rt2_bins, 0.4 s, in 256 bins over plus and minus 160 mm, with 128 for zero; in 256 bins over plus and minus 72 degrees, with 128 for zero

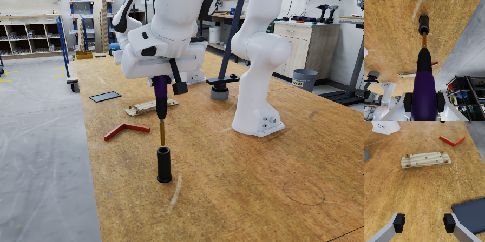R 398 -272 150, -7 76 -65, 100 9 0, 60. L 503 554 313, 5 -49 -87, 100 8 1, 34. Camera 692 1173 509, -33 -84 -44, -93 37 0

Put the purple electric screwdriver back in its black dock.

0 128 128 128 128 128 128 65 126 128 104 128 128 128 255
